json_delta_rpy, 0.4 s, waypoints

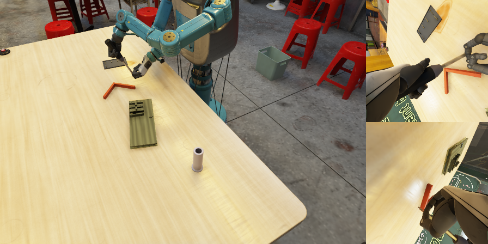R 502 17 50, 63 -63 -46, 59 77 -25, 0, tips 18 39 106, 20 49 107, 6 45 64. L 594 40 167, 42 59 -69, -39 80 45, 0, tips 66 -96 78, 21 -34 77, 5 -32 68. Base. Camera 839 1181 833, -36 -61 -71, -87 50 1

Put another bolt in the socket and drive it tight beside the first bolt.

{"right": {"position": {"x": 0.3, "y": 0.0, "z": 0.6}, "grip": 0.02, "thumb": {"thumb_x": 0.1, "thumb_y": -5.9, "thumb_z": 0.5}, "index": {"index_x": -1.2, "index_y": 10.8, "index_z": 0.5}, "middle": {"middle_x": 0.0, "middle_y": -0.8, "middle_z": 6.3}}, "left": {"position": {"x": -1.4, "y": -0.4, "z": 1.0}, "rotation": {"roll": -0.1, "pitch": 0.4, "yaw": -0.1}, "thumb": {"thumb_x": -0.8, "thumb_y": 0.7, "thumb_z": 1.6}, "index": {"index_x": 0.4, "index_y": -1.2, "index_z": -6.4}, "middle": {"middle_x": 0.8, "middle_y": -3.6, "middle_z": -8.4}}, "base": {"forward": 0.1, "left": 0.0, "turn_left": 0.0}}
